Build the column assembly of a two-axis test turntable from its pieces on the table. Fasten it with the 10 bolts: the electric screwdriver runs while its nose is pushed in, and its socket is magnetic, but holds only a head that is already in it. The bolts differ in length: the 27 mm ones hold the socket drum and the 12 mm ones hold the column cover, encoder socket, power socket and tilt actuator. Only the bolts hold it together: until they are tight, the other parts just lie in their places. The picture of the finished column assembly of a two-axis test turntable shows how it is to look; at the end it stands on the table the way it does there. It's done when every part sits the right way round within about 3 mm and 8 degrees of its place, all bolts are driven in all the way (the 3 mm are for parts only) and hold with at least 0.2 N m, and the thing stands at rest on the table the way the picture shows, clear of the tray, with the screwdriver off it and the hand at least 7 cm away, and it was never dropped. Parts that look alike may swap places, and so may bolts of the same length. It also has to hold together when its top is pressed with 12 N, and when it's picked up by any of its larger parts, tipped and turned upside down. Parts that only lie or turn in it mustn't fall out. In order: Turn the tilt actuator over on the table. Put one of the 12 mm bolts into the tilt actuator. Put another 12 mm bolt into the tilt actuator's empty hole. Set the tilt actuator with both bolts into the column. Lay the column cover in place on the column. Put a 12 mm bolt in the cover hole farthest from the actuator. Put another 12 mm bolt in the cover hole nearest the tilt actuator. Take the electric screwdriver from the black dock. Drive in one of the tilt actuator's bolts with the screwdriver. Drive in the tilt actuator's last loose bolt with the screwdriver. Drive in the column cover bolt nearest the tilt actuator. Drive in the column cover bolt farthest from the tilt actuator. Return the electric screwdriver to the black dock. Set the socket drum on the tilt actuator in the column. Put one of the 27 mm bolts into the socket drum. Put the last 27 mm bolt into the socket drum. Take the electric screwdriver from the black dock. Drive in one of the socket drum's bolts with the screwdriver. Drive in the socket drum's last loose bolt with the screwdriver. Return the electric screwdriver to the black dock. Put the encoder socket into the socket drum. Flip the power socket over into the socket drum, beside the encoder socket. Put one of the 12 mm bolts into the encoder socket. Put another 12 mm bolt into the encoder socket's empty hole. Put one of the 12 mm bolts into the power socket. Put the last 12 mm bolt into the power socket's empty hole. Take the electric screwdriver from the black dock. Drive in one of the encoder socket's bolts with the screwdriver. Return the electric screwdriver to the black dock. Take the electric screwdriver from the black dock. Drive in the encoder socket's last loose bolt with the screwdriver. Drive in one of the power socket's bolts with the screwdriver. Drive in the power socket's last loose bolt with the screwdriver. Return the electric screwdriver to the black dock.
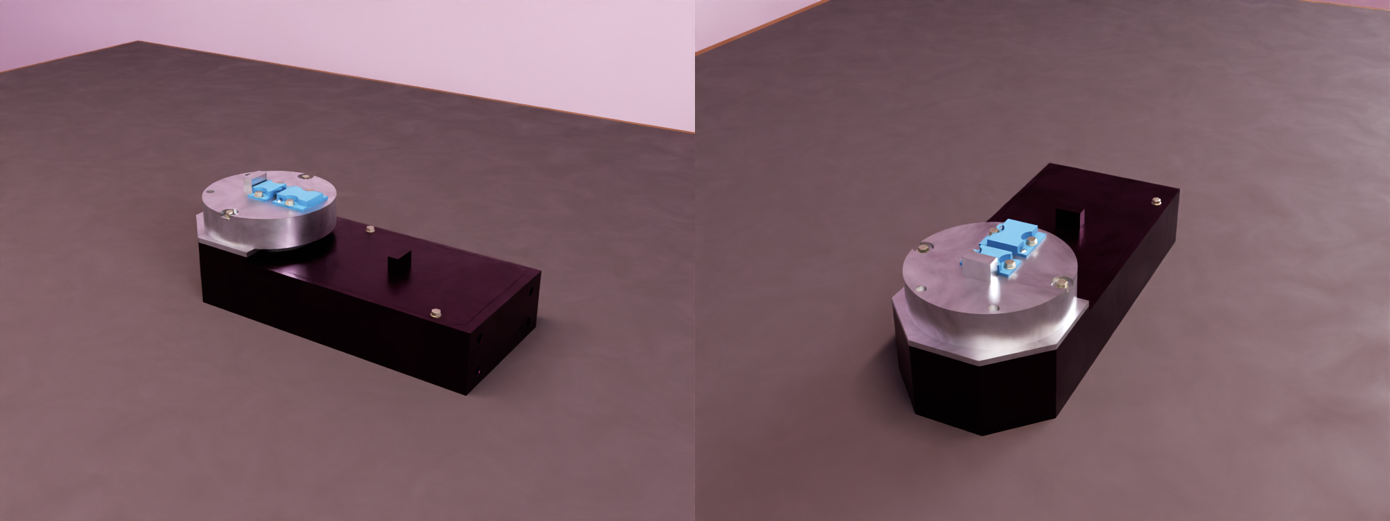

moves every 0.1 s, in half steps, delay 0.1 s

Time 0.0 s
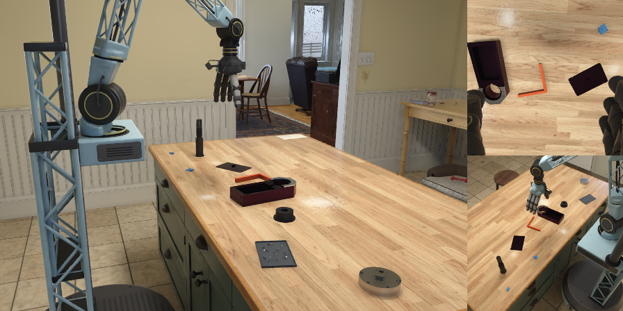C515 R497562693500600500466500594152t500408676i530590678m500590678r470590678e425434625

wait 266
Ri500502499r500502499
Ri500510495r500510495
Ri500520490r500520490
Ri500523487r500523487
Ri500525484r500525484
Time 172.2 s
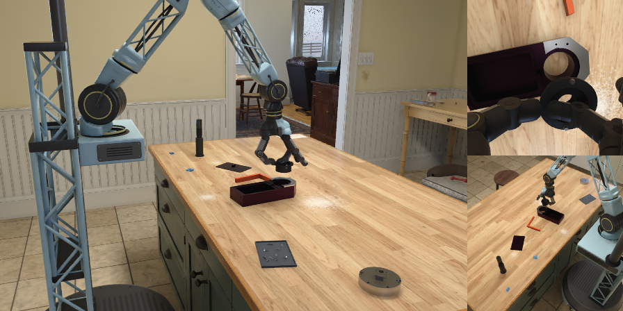C515 R541616647507600502597493525005t500484658i530598676m500512661r470603673e469456622

R498496520500474500500t500507496
R498498515500478500500
R500502512500482500500
R500506507500488500500
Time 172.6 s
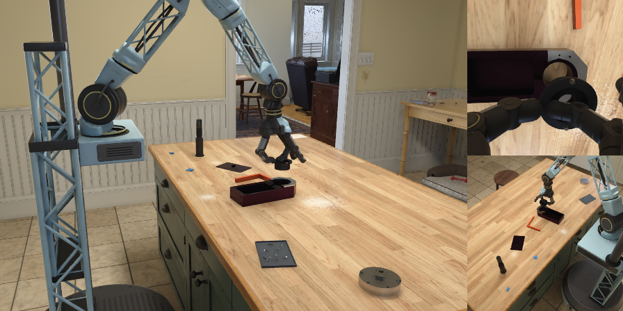C515 R541615651506600502591493542005t500484658i530598676m500512661r470603673e470456620

R499506503
R499504503502498499500
hold
hold
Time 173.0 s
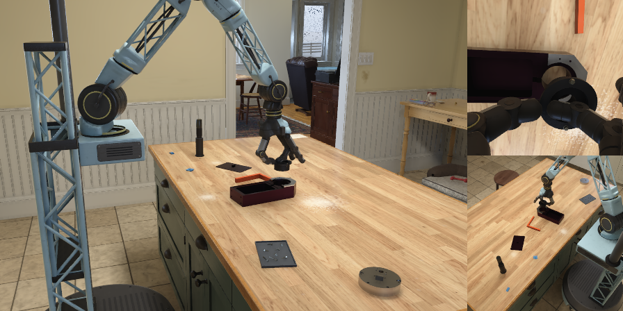C515 R541617652506600503589493546005t500484658i530598676m500512661r470603673e471457620

hold
hold
hold
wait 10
R498504501
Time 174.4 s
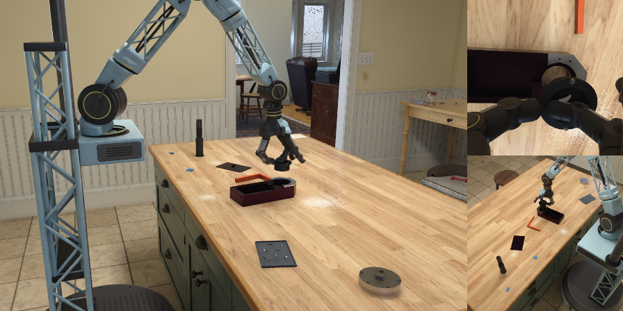C515 R541617652507600503589493546005t500484658i530598676m500512661r470603673e471457620

R498510501
R498518501498500501500
R500524500
R502530499
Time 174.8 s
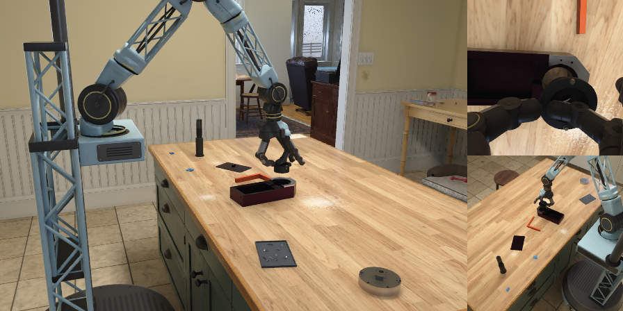C515 R541619652506600503589493546005t500484658i530598676m500512661r470603673e472458620

R502530499
R500528500
R500524500
R500516500
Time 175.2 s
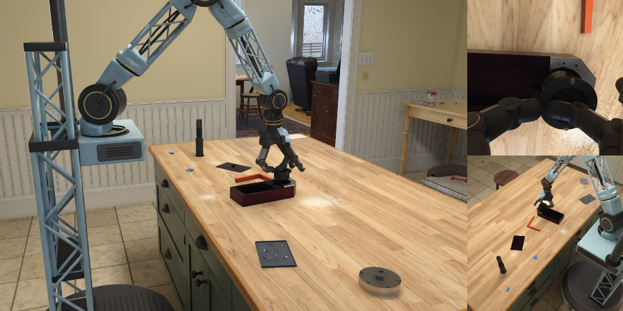C515 R541626652506600503589494546005t500484658i530598676m500512661r470603673e476462622

R500510500
hold
hold
hold
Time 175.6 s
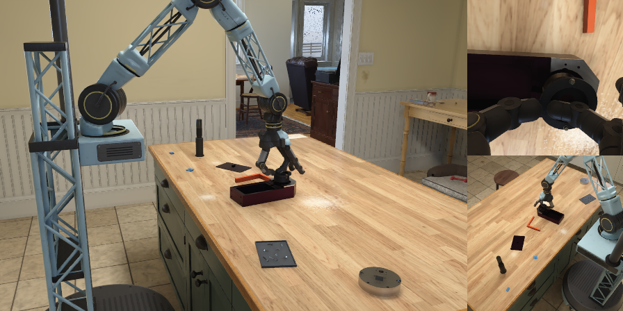C515 R541628652506600503589493546005t500484658i530598676m500512661r470603673e478463622

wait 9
R500500500499500506500
R500504500492502517500
R500508500487502525500
R501508502488500522500
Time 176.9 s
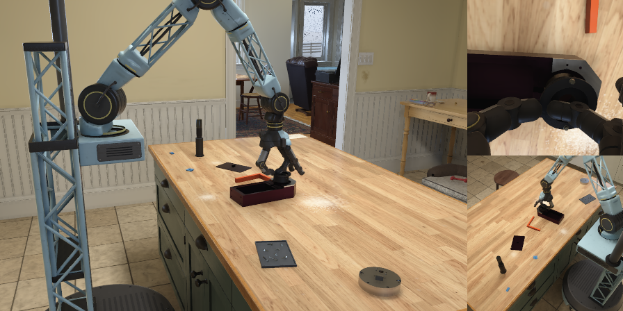C515 R541628651501600500589499545005t500484658i530598676m500512661r470603673e479465623

R500506500492500514500
R500504500497500507500
R500504500
R500504500m500486491
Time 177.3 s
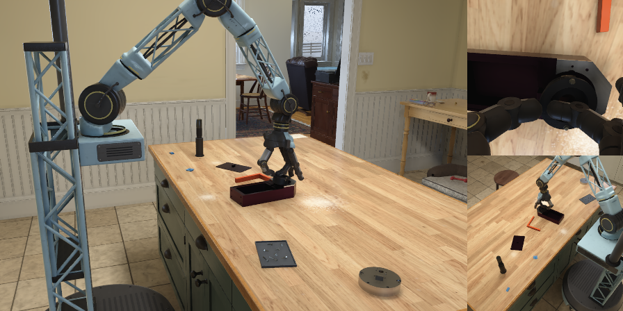C515 R541629652489599494589512545005t500484658i530598676m500512661r470603673e484470625

R501504502
hold
R503502501
R503500501
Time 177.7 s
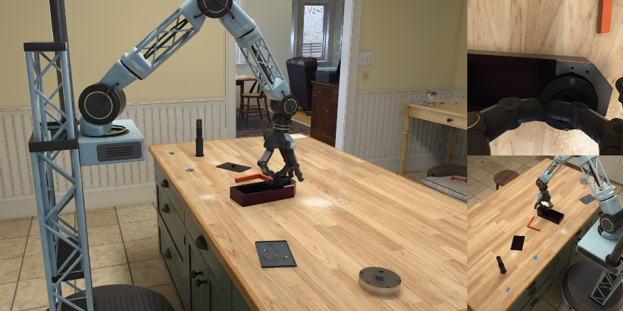C515 R541630652489599494589512545005t500484658i530598676m500512661r470603673e484470626

R503502501501500497500
R503502501
R502502499501500497500t500507496
R502504499502500496500m500487492
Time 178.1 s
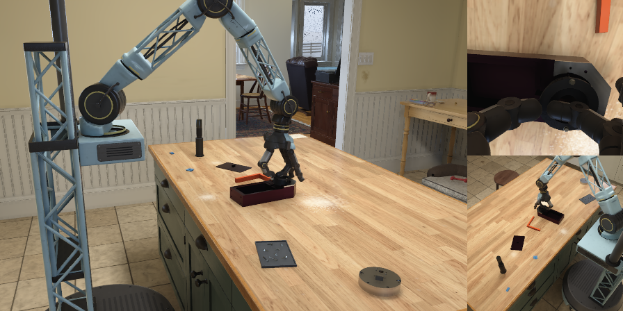C515 R542631652490599495589511545005t500484658i530598676m500512661r470603673e484470626

R499504498
R499502498501500497500
R500502500501500497500
R500502500
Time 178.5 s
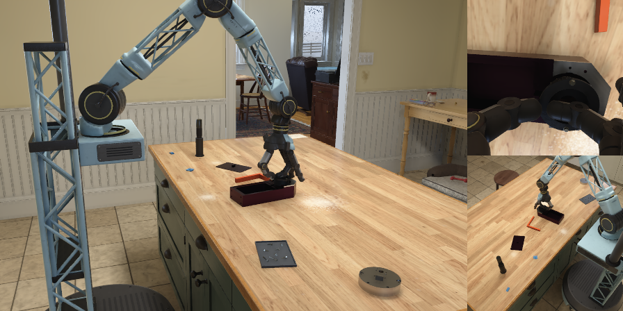C515 R542631652492600496589509545005t500484659i530598676m500512660r470603673e484470626

R499504498
hold
R499504498
R499504498
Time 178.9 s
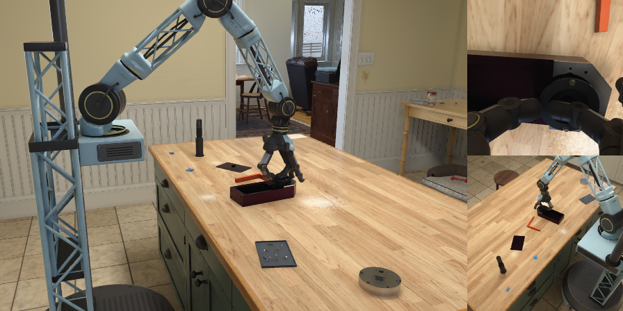C515 R542632652493600496589508545005t500484659i530598676m500512660r470603673e484470626

R499504498
R500502500
hold
hold
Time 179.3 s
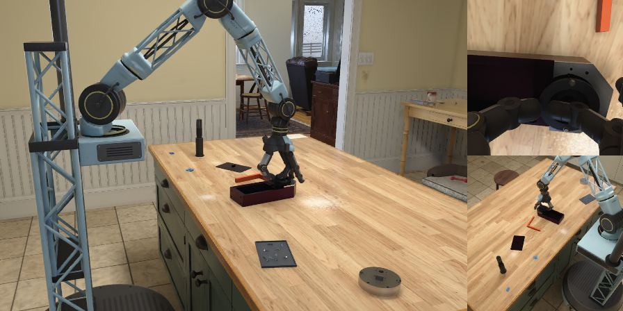C515 R542633652493600496589508545005t500484659i530598676m500512660r470603673e485471626

hold
hold
hold
hold
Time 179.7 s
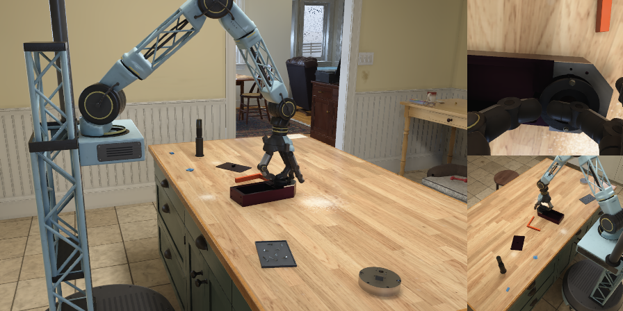C515 R542633652493600496589508545005t500484659i530598676m500512660r470603673e485471626

hold
hold
hold
Rm500488493
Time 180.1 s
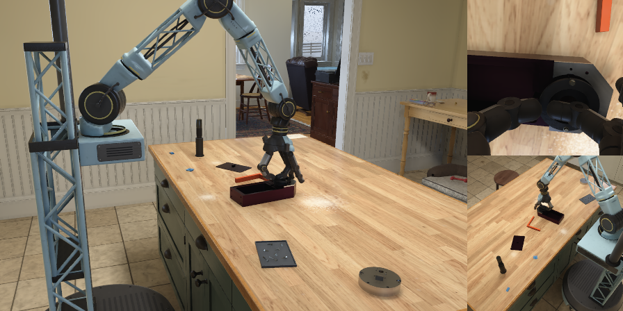C515 R542633652493600496589508545005t500484659i530598676m500512660r470603673e485471626

hold
hold
R500500500
R500502500501502502500
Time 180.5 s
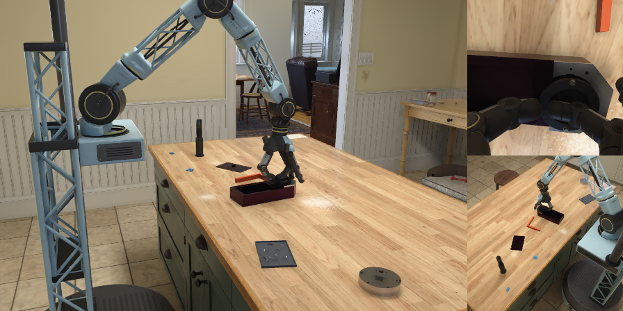C515 R542633652493600496589508545005t500484659i530598676m500512660r470603673e485471626

R498506501
R497508499
R498506501
R500506500
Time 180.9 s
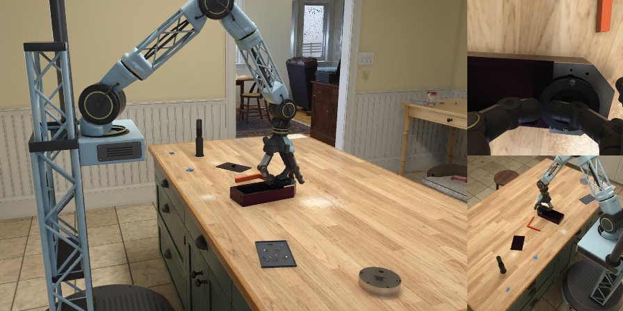C515 R541634652492600496589508544005t500484659i530598676m500512660r470603673e485471626

R500508500t500508495
R500508500
R500506500
R499506498
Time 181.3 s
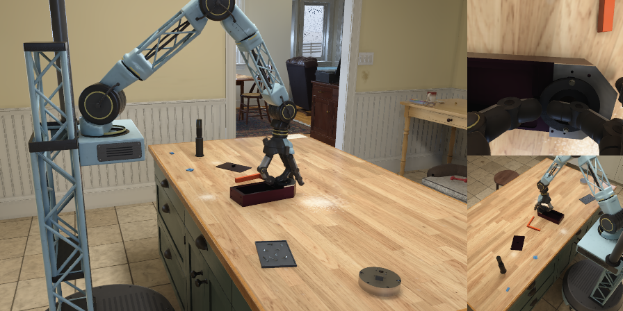C515 R541636652492600496589508544005t500484659i530598676m500512660r470603673e486472626

R500506500
R500506500
R500504500
R500504500
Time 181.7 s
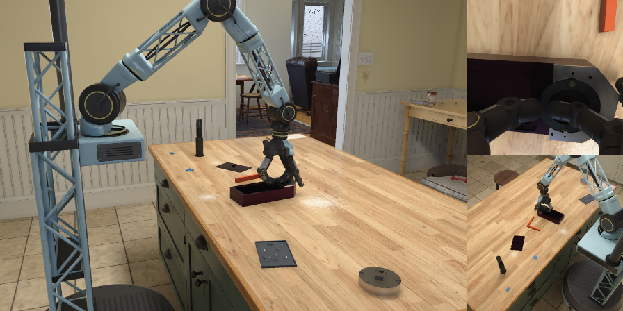C515 R541637652492600496589508544005t500484659i530598676m500512660r470603673e487473626

hold
hold
hold
hold
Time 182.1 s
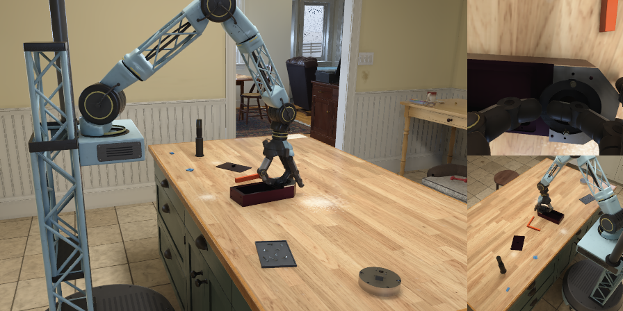C515 R541638652493600496589508544005t500484659i530598676m500512660r470603673e487473626

Rm500489494
hold
R500500500498500501500t500504497m500494497r500501500
Rt500499500m500499500
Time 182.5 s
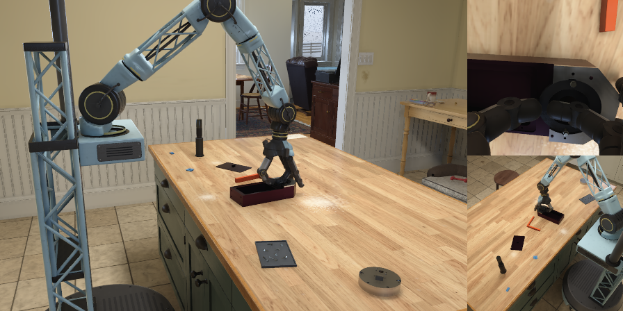C515 R541638652493600496589508544005t500484659i530598676m500512660r470603673e487473626

Rm500501500
Rt500499500
Rt500498500m500502500
Ri500502499m500503500r500501499
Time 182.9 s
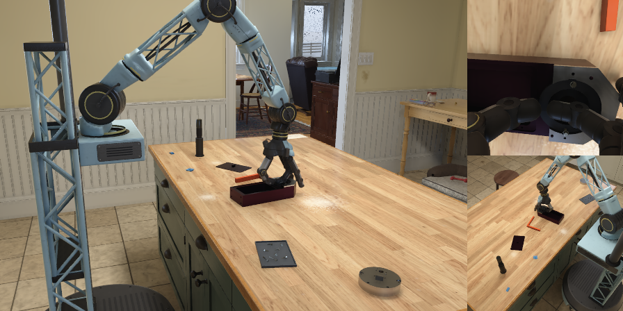C515 R541638652492600496589509544006t500483659i530598676m500512660r470604673e487474627

Rt500496500i500503498m500505500r500501500
Rr500502499
Rt500498500i500513492r500511493
Ri500516490r500512492
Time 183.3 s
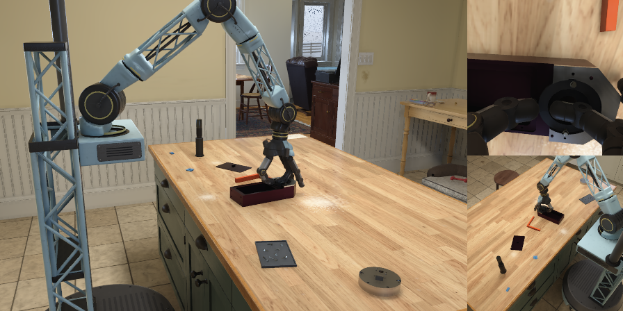C515 R541638652492600496589509544013t500480659i530600674m500517660r470605672e487474627

R500496500t500501500i500516489r500509494
R503490501502500499500i500514489r500507495
R504478502502500496500i500510492r500505496
R508466505503500493500r500506495
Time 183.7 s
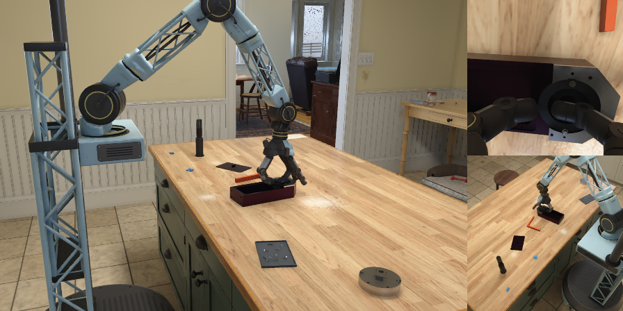C515 R542637652492600496589509544014t500480659i530617663m500518660r470616665e487473626

R511458507503498493500t500500499i500503497
R513458506503498493500i500501499r500505495
R513464506503500493500r500504496
R509474506504500495500r500504496e487486487
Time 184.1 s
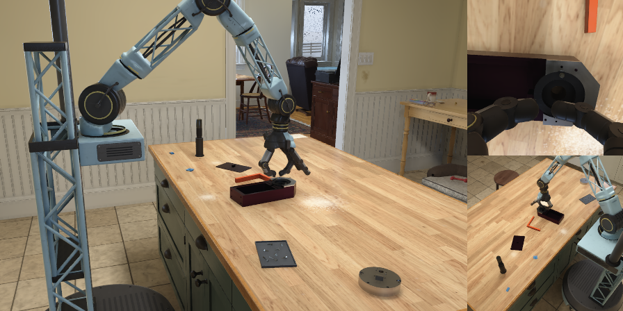C515 R544629653497600498589503545014t500480658i530624658m500518660r470621660e482468625

R507486503
hold
hold
hold
